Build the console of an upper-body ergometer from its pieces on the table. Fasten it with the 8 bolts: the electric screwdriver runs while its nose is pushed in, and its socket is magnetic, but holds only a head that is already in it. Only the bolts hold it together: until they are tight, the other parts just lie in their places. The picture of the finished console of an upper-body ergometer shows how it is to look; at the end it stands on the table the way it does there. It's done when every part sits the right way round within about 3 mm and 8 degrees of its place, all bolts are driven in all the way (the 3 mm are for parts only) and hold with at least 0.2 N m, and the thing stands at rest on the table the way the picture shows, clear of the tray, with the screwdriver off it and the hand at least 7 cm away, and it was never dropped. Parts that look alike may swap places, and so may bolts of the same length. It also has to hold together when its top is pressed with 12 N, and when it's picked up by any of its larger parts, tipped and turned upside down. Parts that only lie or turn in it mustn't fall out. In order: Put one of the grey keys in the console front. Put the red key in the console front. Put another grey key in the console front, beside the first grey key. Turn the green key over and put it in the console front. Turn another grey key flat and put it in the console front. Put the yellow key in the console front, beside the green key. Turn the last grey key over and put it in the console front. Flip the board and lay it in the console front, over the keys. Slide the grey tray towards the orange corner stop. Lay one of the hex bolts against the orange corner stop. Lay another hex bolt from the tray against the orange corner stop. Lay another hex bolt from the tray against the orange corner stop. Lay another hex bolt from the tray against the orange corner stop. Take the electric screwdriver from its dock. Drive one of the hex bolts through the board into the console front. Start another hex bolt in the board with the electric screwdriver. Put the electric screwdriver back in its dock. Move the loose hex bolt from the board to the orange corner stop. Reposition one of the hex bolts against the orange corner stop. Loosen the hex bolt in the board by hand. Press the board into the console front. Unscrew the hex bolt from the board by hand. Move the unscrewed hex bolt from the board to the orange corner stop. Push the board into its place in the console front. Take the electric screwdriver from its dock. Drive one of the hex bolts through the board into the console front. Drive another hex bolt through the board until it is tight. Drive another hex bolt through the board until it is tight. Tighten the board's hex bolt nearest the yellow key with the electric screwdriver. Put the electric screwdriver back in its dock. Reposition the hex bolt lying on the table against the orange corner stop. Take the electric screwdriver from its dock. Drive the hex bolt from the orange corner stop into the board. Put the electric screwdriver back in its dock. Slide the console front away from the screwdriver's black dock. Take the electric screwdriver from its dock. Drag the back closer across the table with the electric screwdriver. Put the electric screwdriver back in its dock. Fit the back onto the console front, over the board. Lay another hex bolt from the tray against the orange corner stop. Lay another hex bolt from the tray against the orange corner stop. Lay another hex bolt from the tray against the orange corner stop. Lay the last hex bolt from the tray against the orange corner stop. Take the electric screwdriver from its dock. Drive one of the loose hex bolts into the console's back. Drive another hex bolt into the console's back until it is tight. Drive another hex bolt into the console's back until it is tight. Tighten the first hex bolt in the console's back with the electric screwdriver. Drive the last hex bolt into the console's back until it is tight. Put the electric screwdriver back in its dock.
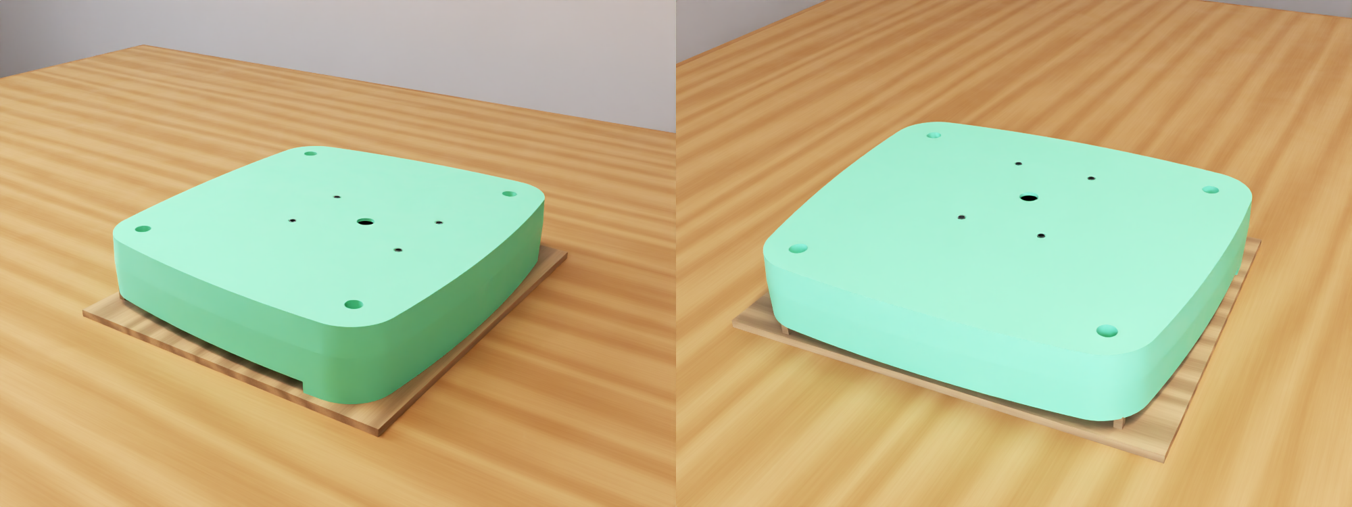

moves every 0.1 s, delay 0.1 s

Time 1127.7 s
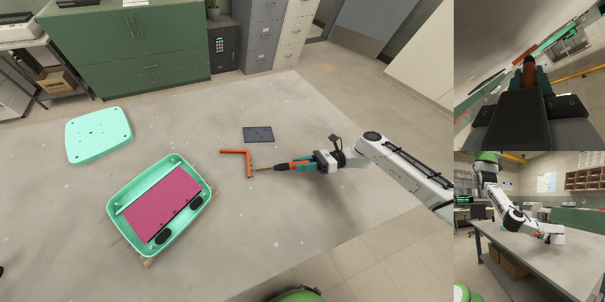C556 R569636325404529499488457411030e627580248 E480556

R513495499
R508497500
hold
hold
hold
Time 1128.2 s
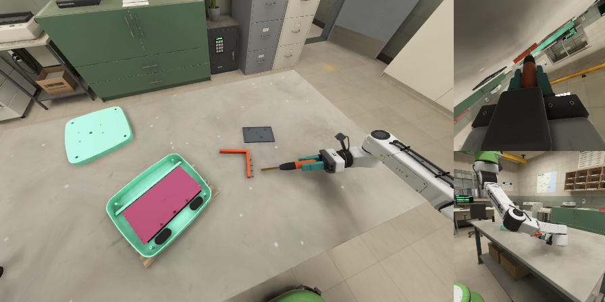C556 R573635324404529499488456411030e628579248 E480556

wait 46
R499499500504499501500
R497500500509497501500
R495500500516495501500
R493500500522494500500
R492500499526493501500e495508495
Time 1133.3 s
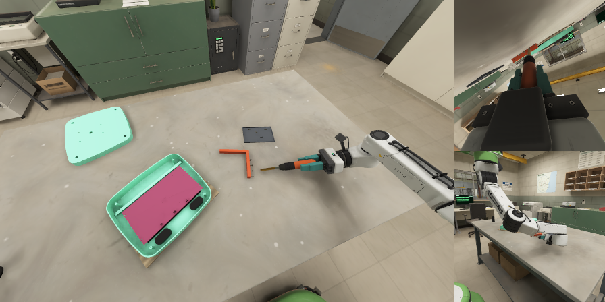C556 R571635325404528499493472404030e626582247 E480556

R491500499527492501500
R491500500527492501500
R492499500526492501500
R494500500521494501500
R495500500515495501500
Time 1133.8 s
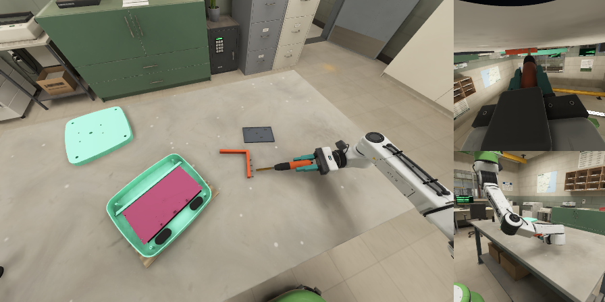C555 R569632324404529499506519402030e624584245 E480556

R497500499509497501500
hold
R500499500501500500500
hold
hold
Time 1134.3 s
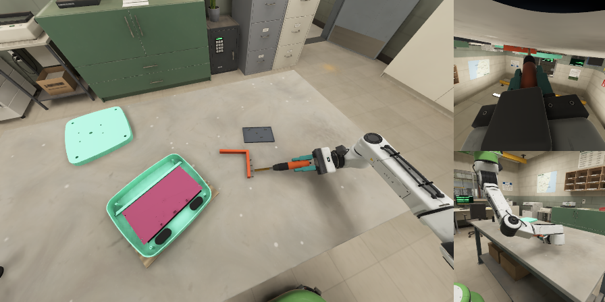C555 R568632324404529499510530405030e623585244 E480556

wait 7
R500500500
R500501500
R500502500
R500502500
R500502500
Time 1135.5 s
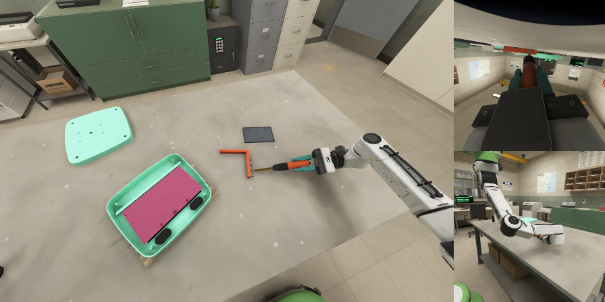C555 R568633324404529499510530405030e623585245 E480556

R500499500
hold
hold
hold
hold
hold
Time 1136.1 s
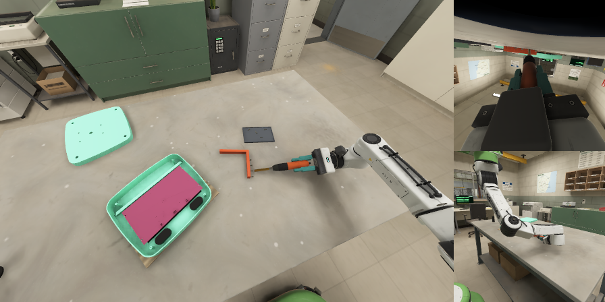C555 R568633324404529499510530405030e623585245 E480556

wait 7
R499499499
hold
R498500500
R498500500
R497499500
R497499500
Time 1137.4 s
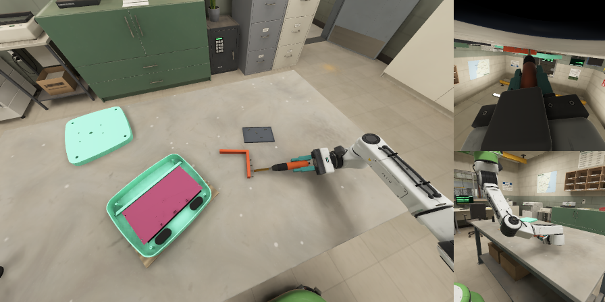C555 R567633324404528499510530405030e623585245 E480556

hold
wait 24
R499499499
R498499500
R497499500
R497499500
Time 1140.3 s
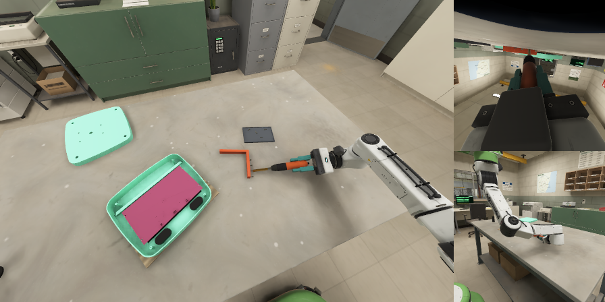C555 R566633324404529499510530405030e622586245 E480556

hold
hold
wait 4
R502498500
R506497500
R512496500
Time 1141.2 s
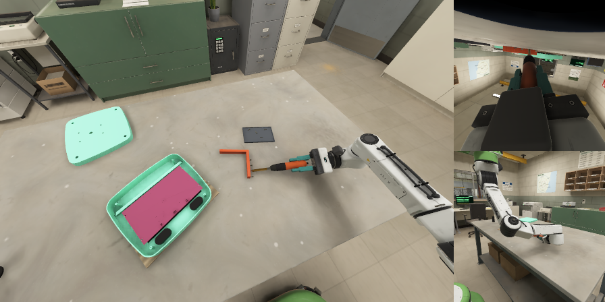C555 R566633324404529499510530405030e623585244 E480556

R517495500
R518495501
R516495501
R510497501
R505498500
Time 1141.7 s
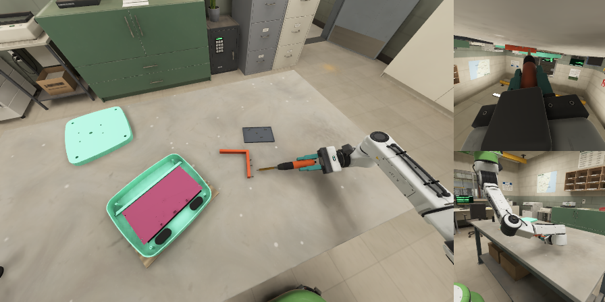C555 R574631325404529499510530405030e624583245 E480556

hold
hold
hold
hold
hold
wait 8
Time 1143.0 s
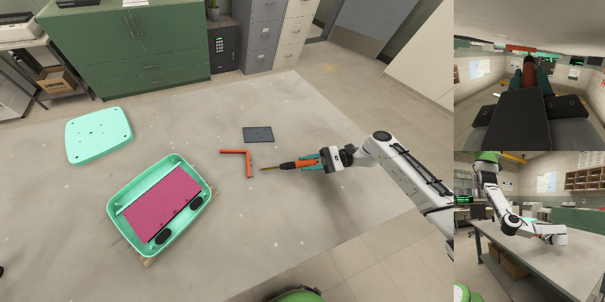C555 R575631325404529499510530405030e624583245 E480556

hold
hold
hold
hold
hold
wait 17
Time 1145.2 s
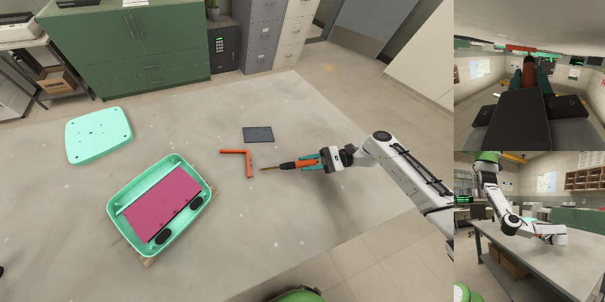C555 R575631325404529499510530405030e624583245 E480556

hold
hold
hold
hold
hold
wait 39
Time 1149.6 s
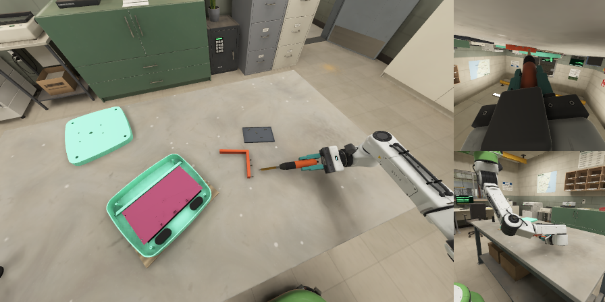C555 R575631325404529499510530405030e624583245 E480556

hold
hold
hold
hold
hold
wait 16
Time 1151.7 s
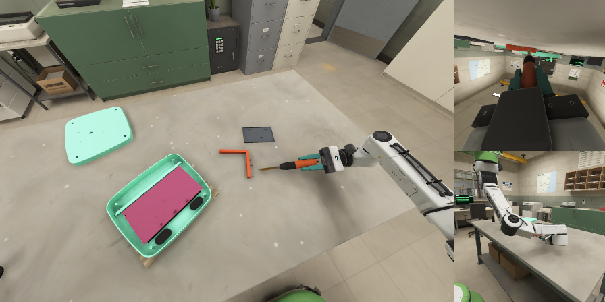C555 R575631325404529499510530405030e624583245 E480556

hold
hold
hold
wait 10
R499494500
R499484499
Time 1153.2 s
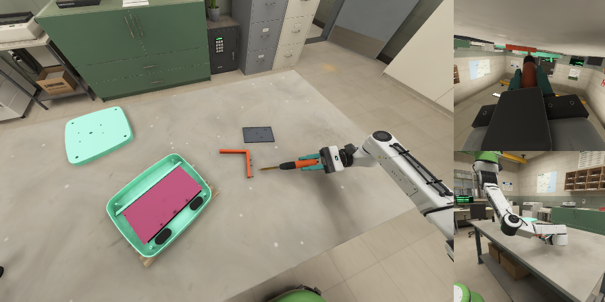C555 R574630325404529499510530405030e625583245 E480556

R494474497502499499500e510491491
R481468494505497497500
R469467491508496494500
R462471489509495493500
R461473489509495493500
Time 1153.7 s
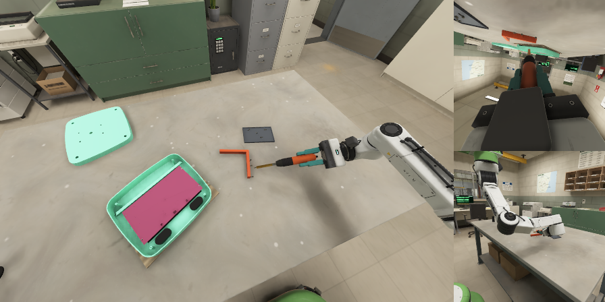C555 R565617322407536498516537408030e629580240 E480556

R461473489509494493500e508489500
R462472489510494493500
R462474489510494493500
R460476489510494492500
R458477489510493492500
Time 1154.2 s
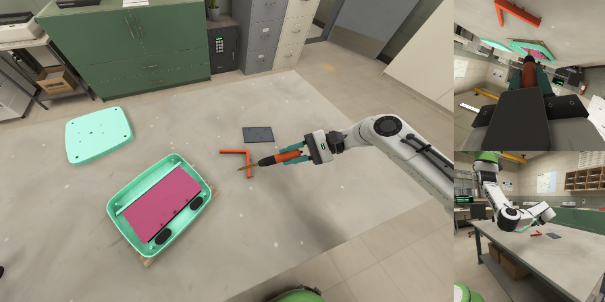C555 R545604316413550496531548418030e632575240 E480556

R455480489510493492500
R454484490510492492500
R453488491510492492500
R453491493510492491500
R452493493509491491500e479491550
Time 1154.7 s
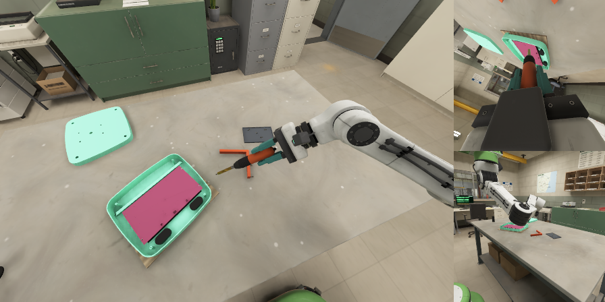C555 R521596311424565495550555433030e631569255 E480556

R452496492509490491500
R453497492509490491500
R452496490509490491500
R452496489509490491500e456487550
R452496487508490491500
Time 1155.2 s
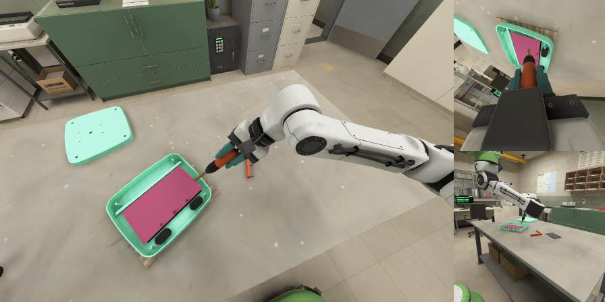C556 R492598307439579495572552455030e609567288 E480556

R454495486507489491500
R455493484507489491500
R456493483507489491500e441476535
R456493481507489491500
R457493481506488491500
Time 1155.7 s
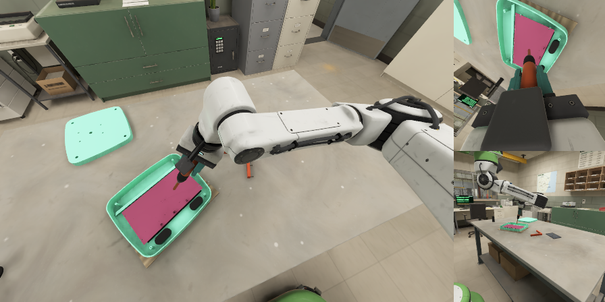C555 R472592299454589495586543475030e587555305 E480556

R457494481506488491500e434475519
R457494483506488491500
R456496484505488491500
R455498484504487491500e431478500
R453499485504487491500
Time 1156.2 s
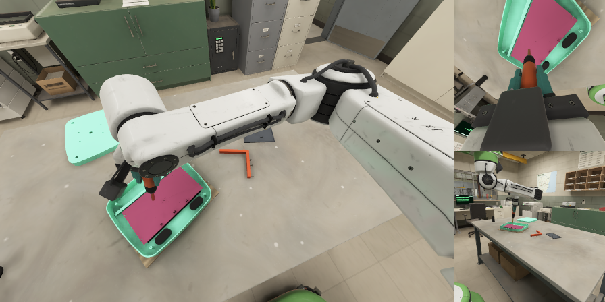C556 R447594290472596496596528499030e551546314 E480556

R452500486504487491500
R453500487504487490500e432483481
R454501487504487490500
R455501487503488491500
R460502488502489492500e445490468
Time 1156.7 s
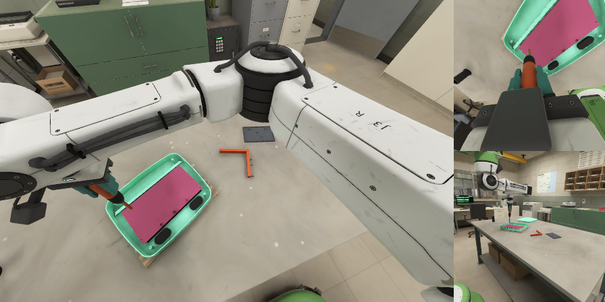C556 R423594283491600497597510523030e515536306 E480556

R470502491502491494500
R481501494502494496500
R492502498
hold
hold
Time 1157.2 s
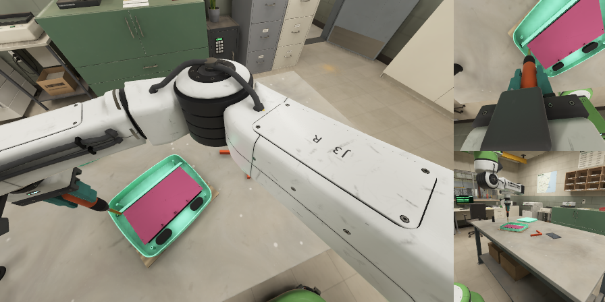C555 R413594279500600499594501534030e498532294 E480556

hold
hold
hold
hold
hold
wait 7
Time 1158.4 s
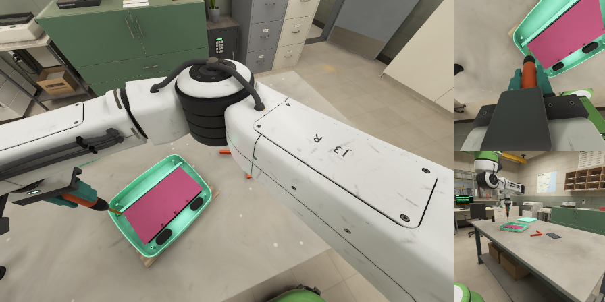C555 R413594279499600499594501534030e498532294 E480556

hold
hold
hold
hold
hold
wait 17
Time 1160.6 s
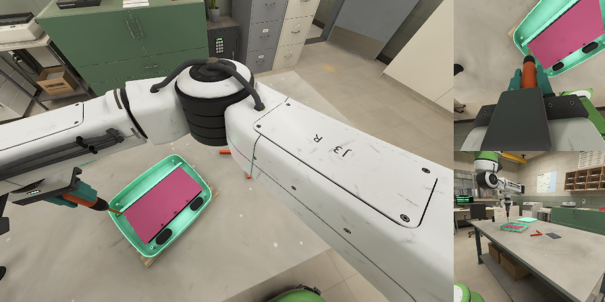C555 R413594279499600499594501534030e498532294 E480556

hold
hold
hold
hold
hold
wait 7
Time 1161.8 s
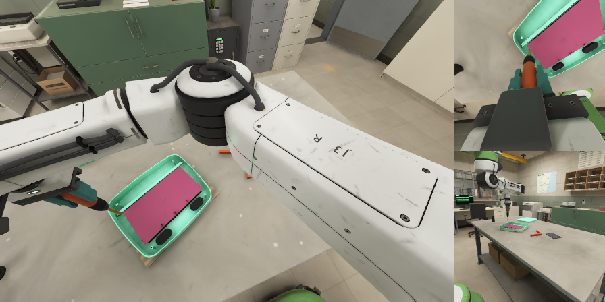C555 R413594279499600499594501534030e498532294 E480556

hold
hold
hold
hold
hold
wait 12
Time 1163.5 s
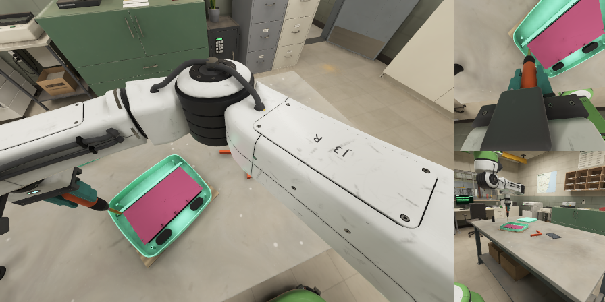C555 R413594279499600499594501534030e498532294 E480556

hold
hold
hold
hold
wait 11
R501500500
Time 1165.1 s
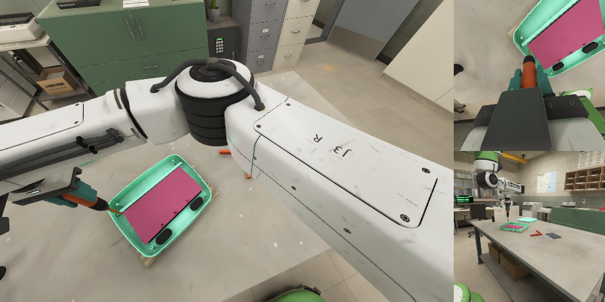C555 R413594279499600499594501534030e498532294 E480556

R503503499500500499500
R504506498
R503508498
R502507500
hold
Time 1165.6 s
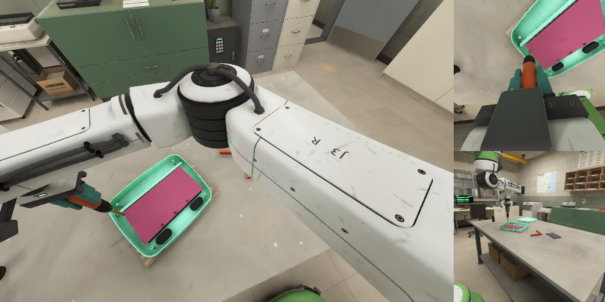C555 R414597279500600499594500534030e499534295 E480556

hold
hold
R500499500
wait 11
R499498500
R499499500
R499500500
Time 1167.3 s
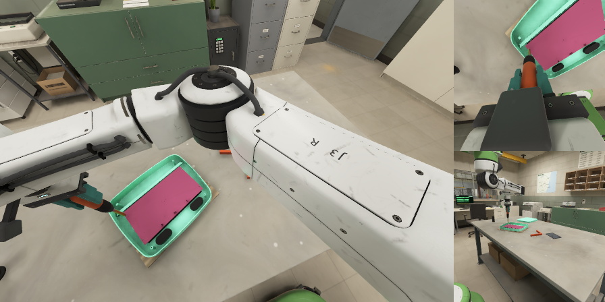C555 R414597279500600499594500534030e498534294 E480556

R500501500
R500501499
R501501499
R501502500
R501502501
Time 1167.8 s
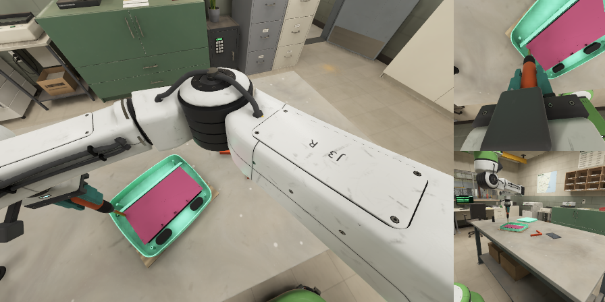C555 R414599279500600499594500534030e498535294 E480556

R500502500
R500502500
R500502500
R500502501501500500500
R500499500
hold
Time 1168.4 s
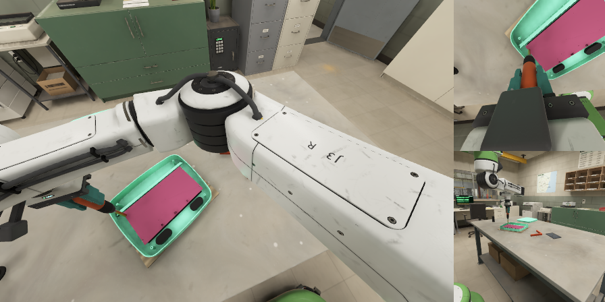C555 R414600279500600499594500534030e498536294 E480556

hold
hold
hold
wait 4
R500500500
R500501500
